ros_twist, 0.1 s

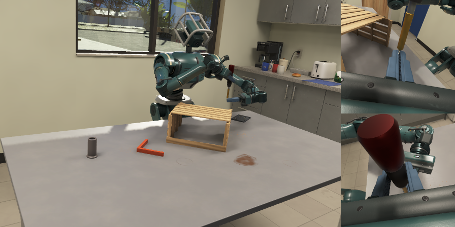R 472 9 302, 1 87 -49, 100 -1 0, 29. L 477 11 175, -48 -86 -16, -87 49 -1, 2. Base. Camera 1801 -1319 589, -79 54 -28, 54 84 8

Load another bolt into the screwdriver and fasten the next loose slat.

right_twist: {linear: {x: 0.004, y: 0.002, z: 0.003}, angular: {x: -0.01, y: -0.01, z: -0.51}}
right_gripper: {position: 0.000}
left_twist: {linear: {x: -0.010, y: 0.004, z: 0.003}, angular: {x: 0.00, y: -0.01, z: 0.52}}
left_gripper: {position: 0.000}
cmd_vel: {linear: {x: 0.000, y: 0.000}, angular: {z: 0.00}}
